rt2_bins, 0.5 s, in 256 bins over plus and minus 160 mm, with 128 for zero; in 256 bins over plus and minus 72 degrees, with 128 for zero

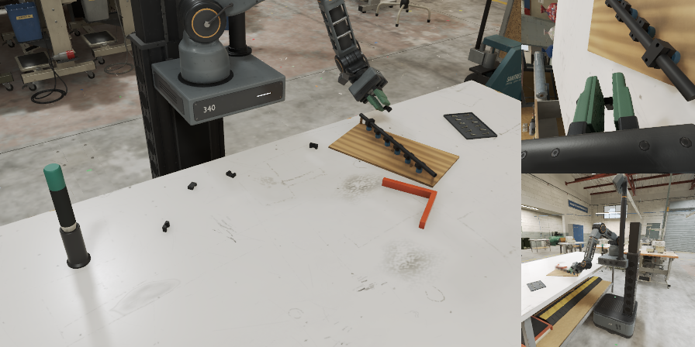R 327 435 78, 92 -5 -39, -36 -51 -78, 13. Base. Camera 1289 -524 732, -72 41 -57, 50 87 -1

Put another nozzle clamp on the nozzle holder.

0 128 119 124 168 136 88 255 128 128 128
